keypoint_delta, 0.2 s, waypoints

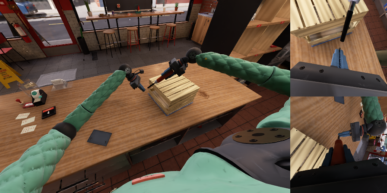R 135 423 596, -71 71 3, -71 -71 5, 30. L -14 559 605, 58 81 -4, -7 0 -100, 2. Base. Head -21 46. Camera 1522, 0 73 69, 100 0 0

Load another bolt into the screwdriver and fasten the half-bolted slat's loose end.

R500499500494494500507506499 L506493499501501505501501496 B500500500
